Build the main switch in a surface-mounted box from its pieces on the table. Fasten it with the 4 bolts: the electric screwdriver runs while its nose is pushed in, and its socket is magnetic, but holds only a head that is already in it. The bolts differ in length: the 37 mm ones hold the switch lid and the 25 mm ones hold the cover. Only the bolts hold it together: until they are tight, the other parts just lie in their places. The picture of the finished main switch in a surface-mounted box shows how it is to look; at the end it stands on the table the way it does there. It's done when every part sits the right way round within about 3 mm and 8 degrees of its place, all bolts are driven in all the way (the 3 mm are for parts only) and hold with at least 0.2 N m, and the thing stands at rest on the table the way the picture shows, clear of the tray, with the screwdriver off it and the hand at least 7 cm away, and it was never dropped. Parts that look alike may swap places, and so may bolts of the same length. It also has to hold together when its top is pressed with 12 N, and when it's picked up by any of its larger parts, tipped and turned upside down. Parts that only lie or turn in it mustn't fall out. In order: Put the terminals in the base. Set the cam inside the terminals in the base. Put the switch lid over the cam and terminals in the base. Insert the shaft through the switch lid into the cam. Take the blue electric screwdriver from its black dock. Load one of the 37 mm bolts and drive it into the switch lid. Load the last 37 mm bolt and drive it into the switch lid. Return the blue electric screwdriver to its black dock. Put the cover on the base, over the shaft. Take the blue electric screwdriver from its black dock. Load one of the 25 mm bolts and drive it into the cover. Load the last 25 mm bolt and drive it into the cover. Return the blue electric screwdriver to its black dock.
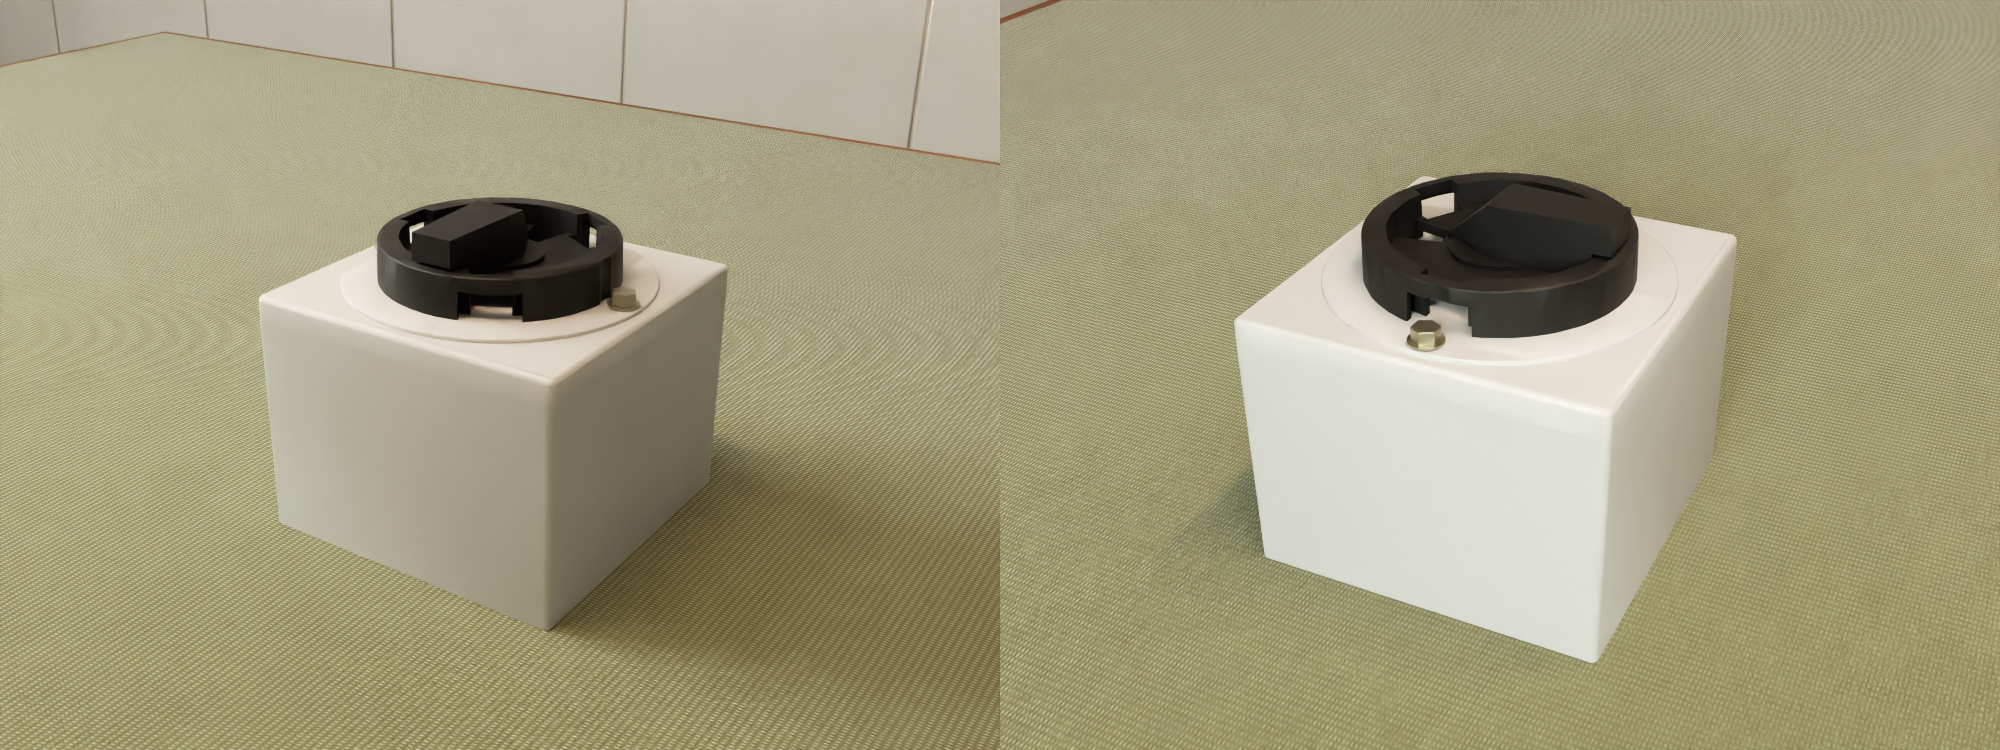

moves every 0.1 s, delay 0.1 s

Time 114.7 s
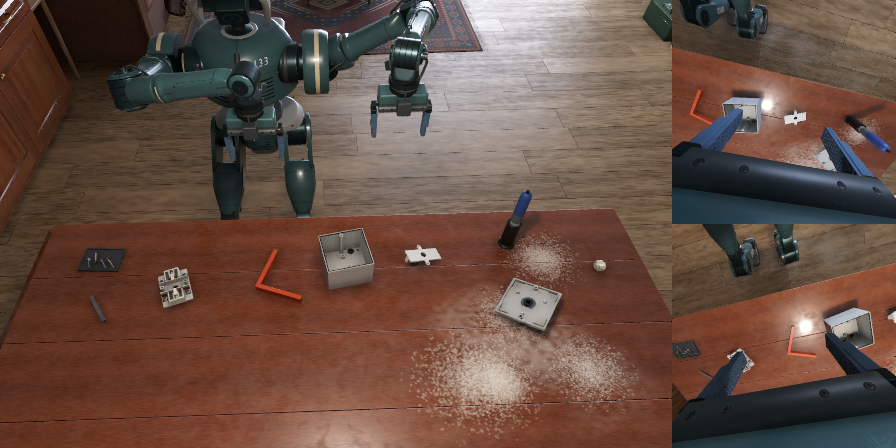C550 R453699477502600502600498504110e382660493 L541690486501600499600499504110e556648560

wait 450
R499501500500501500500
R497503498500504500500
R494505496500508500495
R488510493500514500500
R483515490500521500494
R479519488500526500500
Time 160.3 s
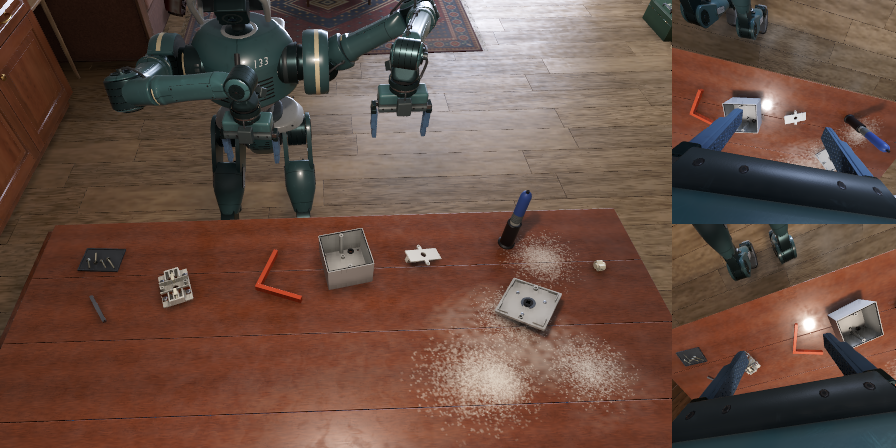C550 R450702475502600501600498491105e379661493 L541690486501600499600499504110e556648560

R476521487500529500496
R475522486500530500500
R476521486500530500495
R476521486500530500500
R475522486500530500496
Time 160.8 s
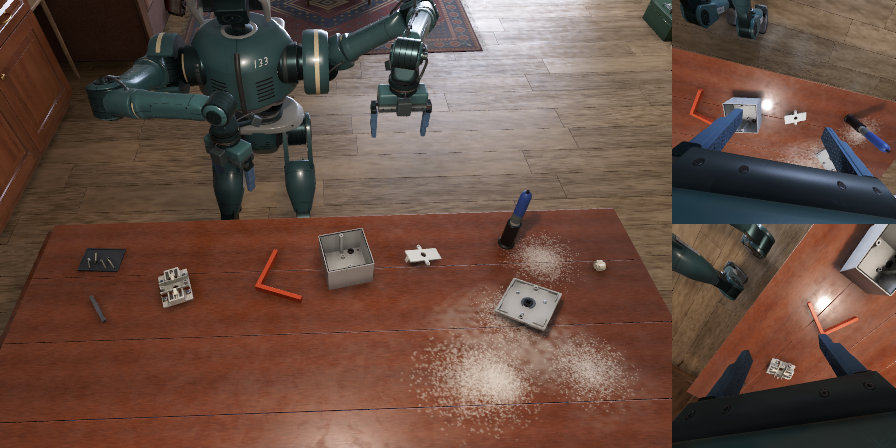C550 R437713468503600500580498440091e367666492 L541690486501600499600499504110e556648560

R475522486500530500500
R476522486500530500495
R476522486500530500500e483505503
R476521486499530500496
R476521486499531500500
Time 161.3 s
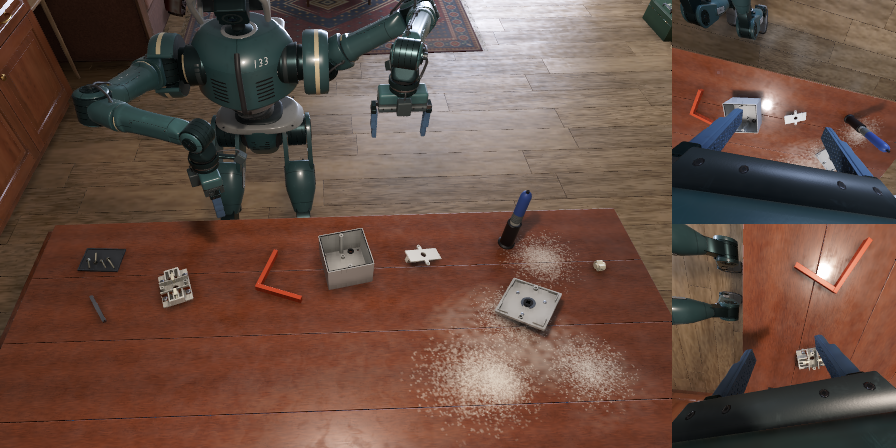C550 R423725460503600498534497406082e356671493 L541689486501600499600499504110e556648560

R476522486500530500495
R476522486500530500500
R476521486500530500496
R475521486500530500500
R475522486500530500495
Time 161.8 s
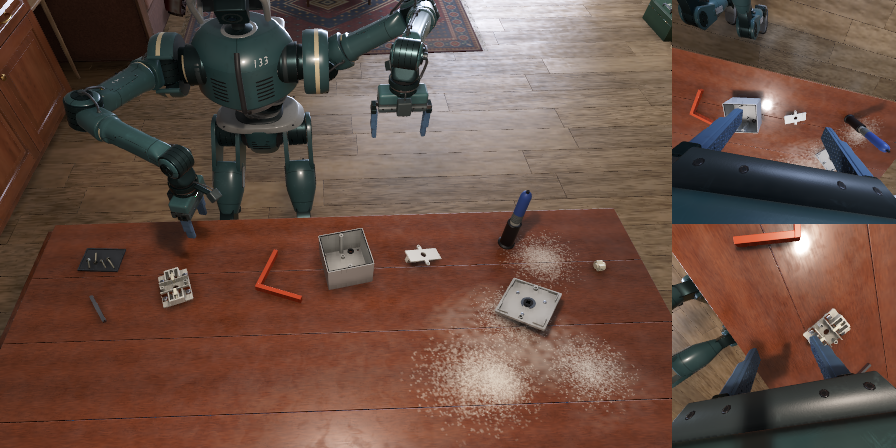C550 R410737452501600496477497403069e348676494 L541690486501600499600499504110e557648560

R476522486500530500500
R476521486499530500496
R475522486499530500500
R477522486500529500496
R478525488500527500500e497508501
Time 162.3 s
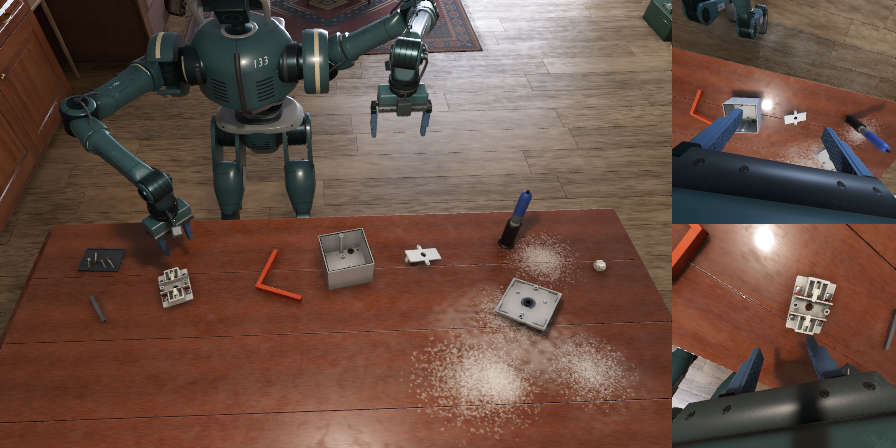C550 R397749444499600495427496432060e343682496 L541690486501600499600499504110e557648560

R481527489500523500500
R488527492500515500500
R494526496500508500500
R498520499499503501500
R499512500
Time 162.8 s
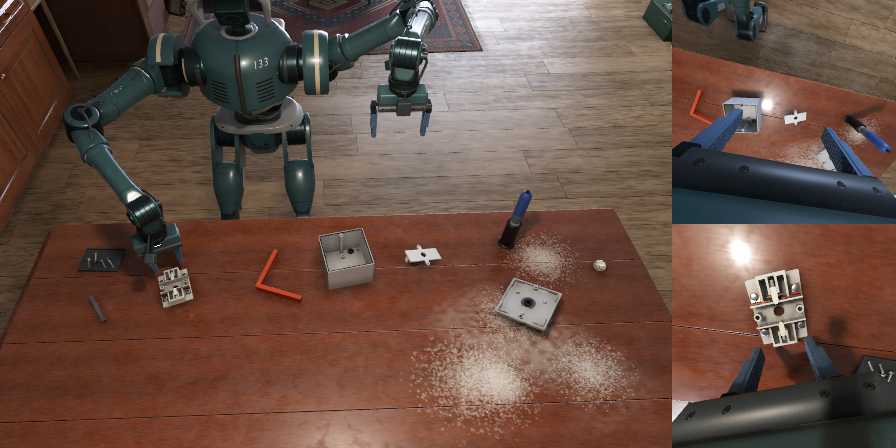C550 R388764439498600497407497462056e343688495 L541689486501600499600499504110e556648560

R500505501500500500500
hold
R500500500
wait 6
R500501500
R501505500500500499500
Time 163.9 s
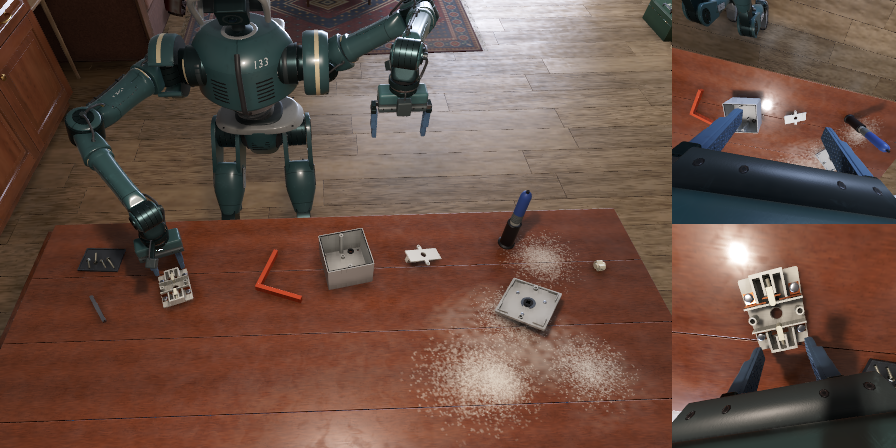C550 R388767440497600496407496463056e343690495 L541690486501600499600499504110e556648560

R501509500
R501511500
R500510500
R500506500
R500502500
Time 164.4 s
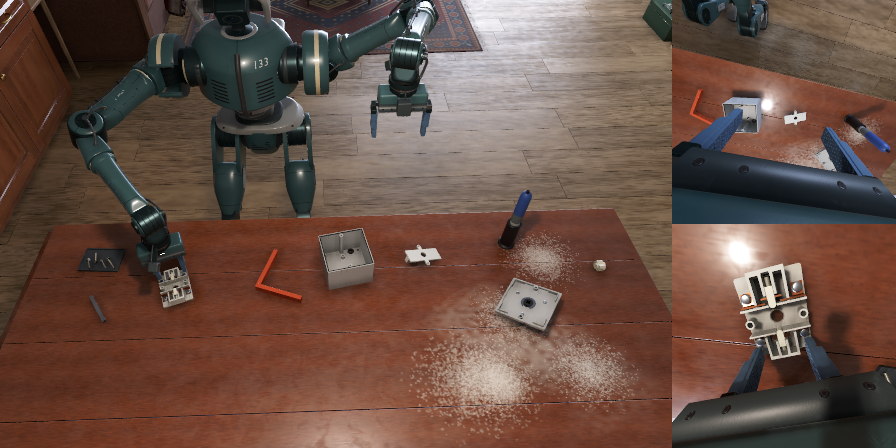C550 R389772440498600496407497463056e344692495 L541690486501600499600499504110e556648560

hold
R500500500501500500460
R500500500501500500460
R500500500500500500460
R500500500500500500460
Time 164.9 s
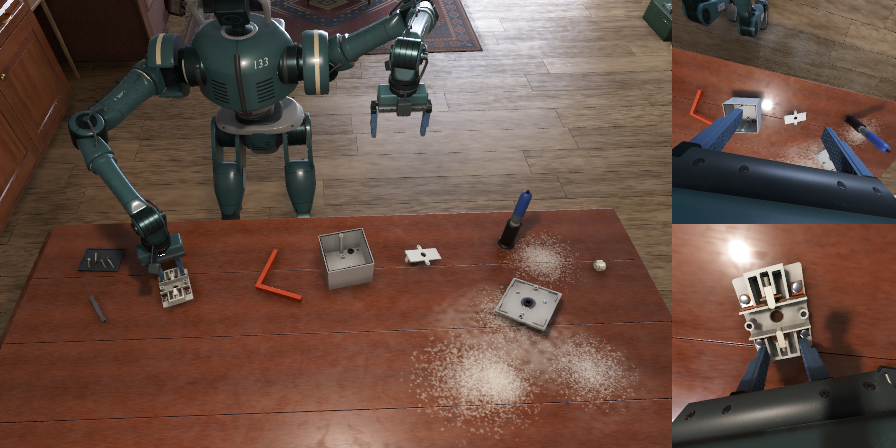C550 R389772440498600497407497463039e344692495 L541690486501600499600499504110e556648560

R500500500500500500490
R500500500500500500490
R500500500500500500490
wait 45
R500498500
R500494500
R500488500
R500478500
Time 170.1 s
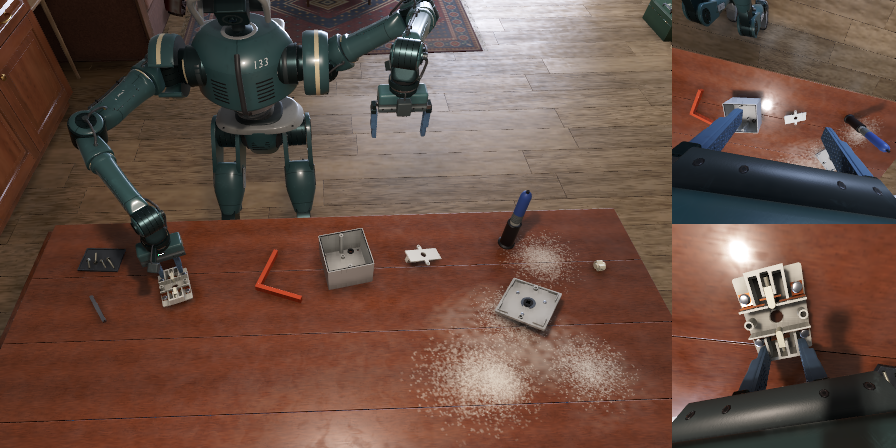C550 R388770440498600497407497463038e344692495 L541690486501600499600499504110e556648560

R500470499
R500464500
R501460501
R501456500
R501455500
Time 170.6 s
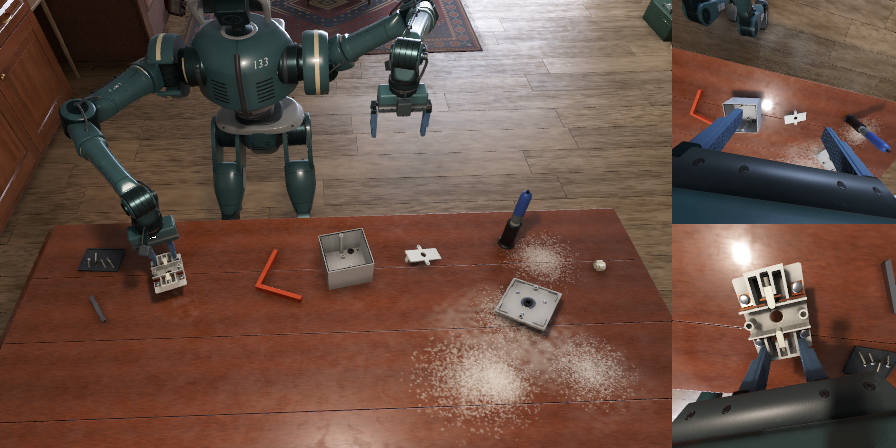C550 R389752440498600497407497463038e342684496 L541690486501600499600499504110e556648560

R500461500
R500469500
R500479500
R500488500
R500495500
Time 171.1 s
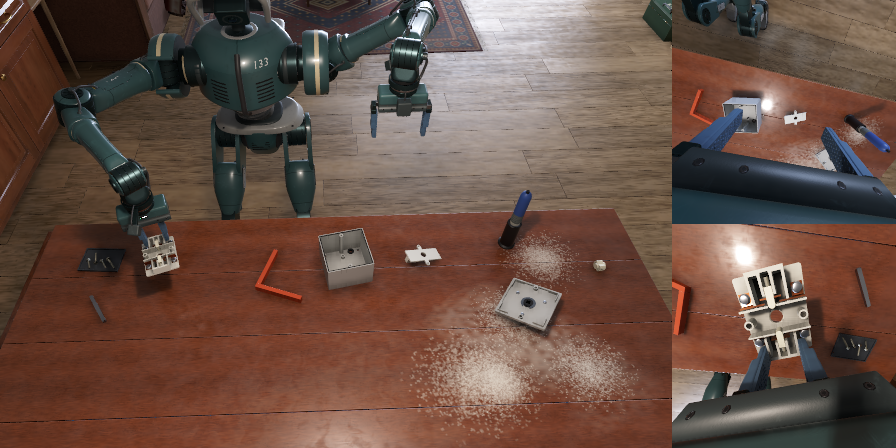C550 R389735440498600497407497463038e341676497 L541690486501600499600499504110e556648560

hold
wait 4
B500502500
B501504500
R500500500499500500500 B502506500
R500500499e500496501 B502509500
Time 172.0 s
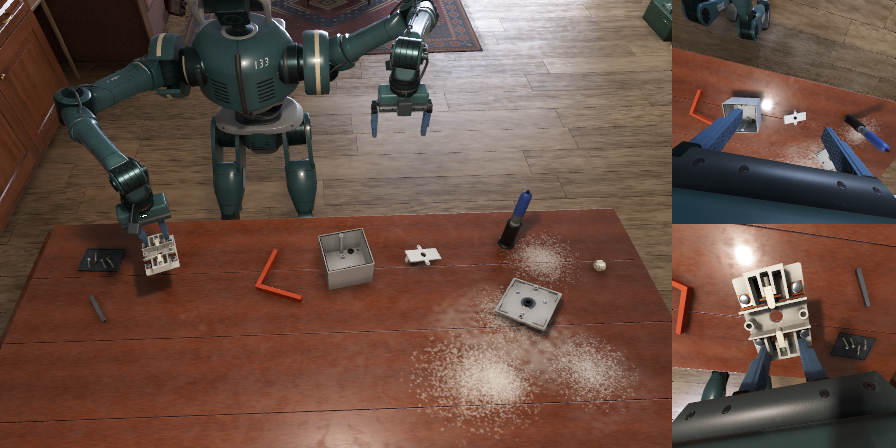C550 R389734440498600497407497463038e342676497 L542689486501600499600499504110e557648559

B503512500
B504514500
B504516500
B504518500
B505520500
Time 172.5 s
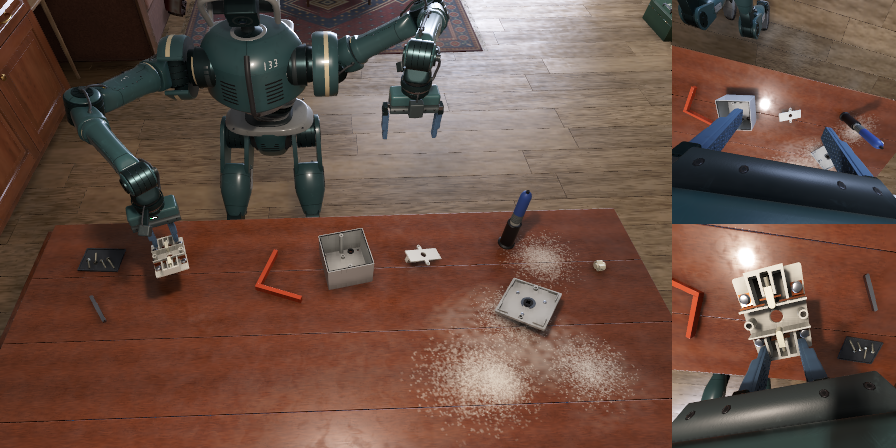C550 R396734438498600497407497463038e349675496 L548690484501600499600499504110e564648558

B506523500
B506524500
B506526500
B507528501
B508530501
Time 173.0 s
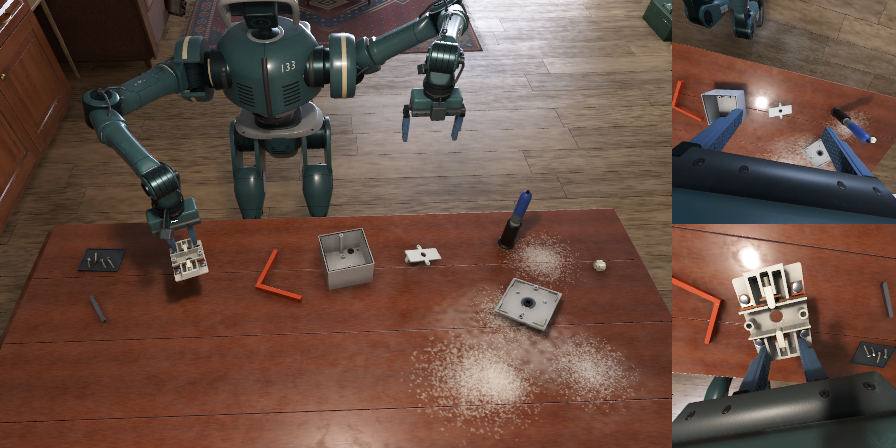C550 R409734435498600497407497463038e362675493 L561690482501600499600499504110e577648555

B508531500
B508533500
B508535500
B509536500
B509536500
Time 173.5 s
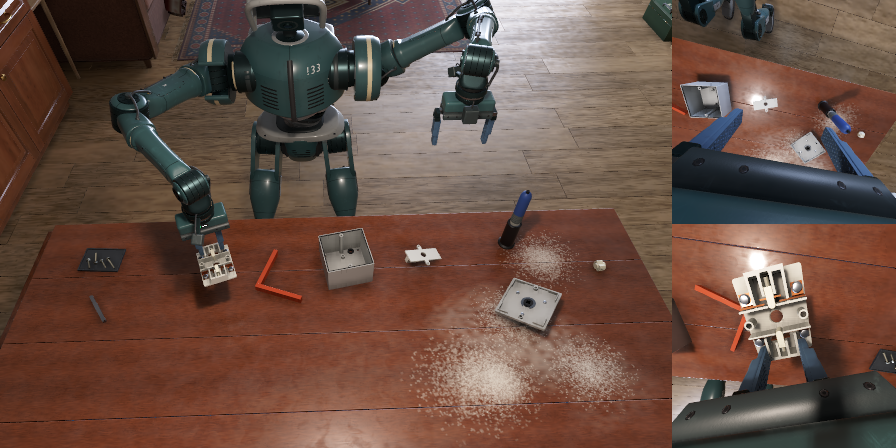C550 R427734431498600497407497463038e380675490 L579689478501600499600499504110e595648552

B509537500
B510538500
B510539501
B510539501
B510539500
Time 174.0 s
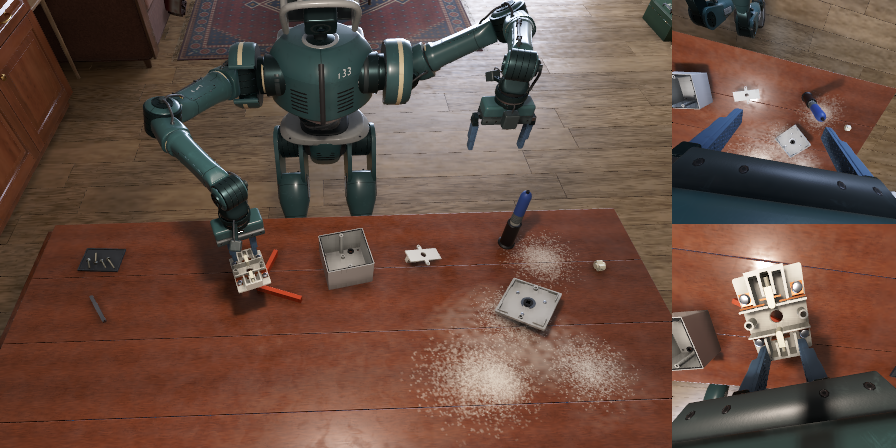C550 R448734427498600497407497463038e401675485 L600690474501600499600499504110e616648547

B510540500
B510540500
B510539500
B509538500
B509538500
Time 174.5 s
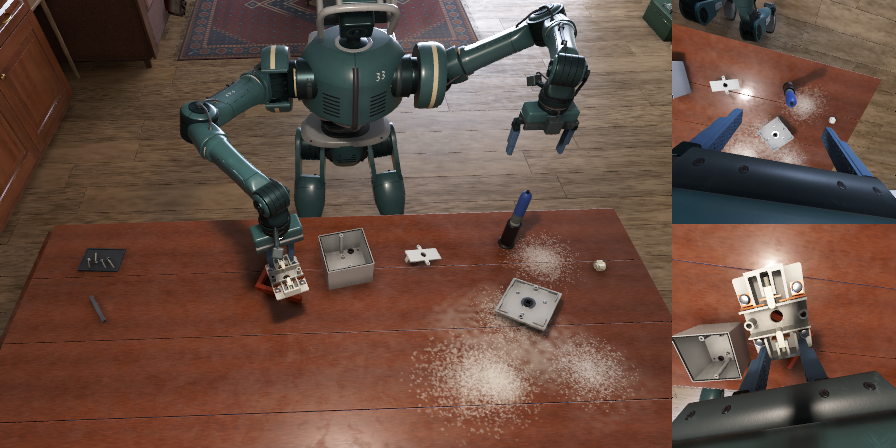C550 R471734422498600497407497463038e423675480 L623690469501600499600500504110e638648543

B510539500
B510537501
B509536501
B508535500
R500499501 B508534500
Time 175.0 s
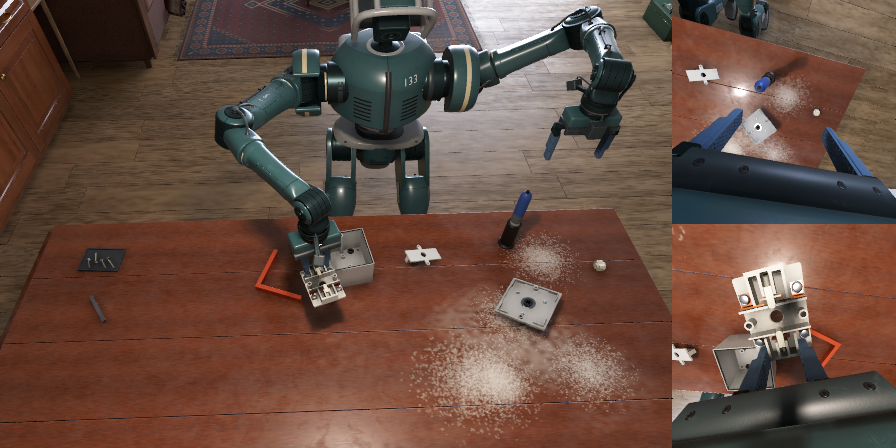C550 R492734418498600497407497463038e444675476 L644690465501600499600499504110e659648539

B508533500
B508531500
B508529500
B507528500
B506526500
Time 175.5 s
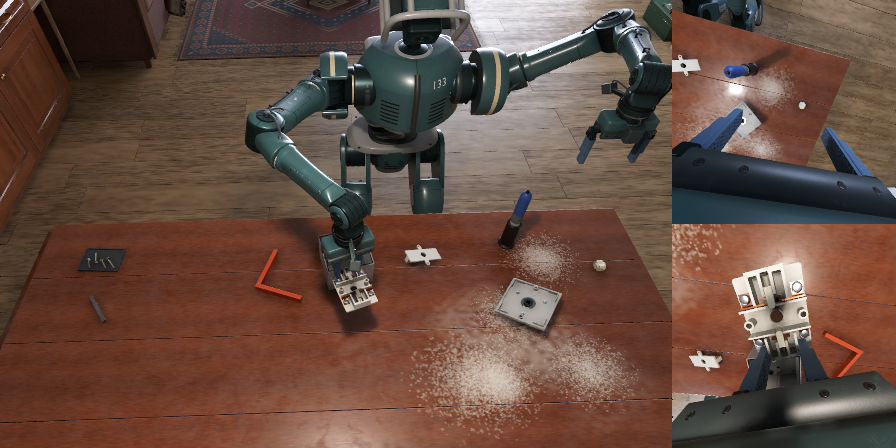C550 R510734414498600497407497463038e462675472 L662690461501600499600500504110e677648535

B506524500
B506522500
B505520500
B504518501
B504516501
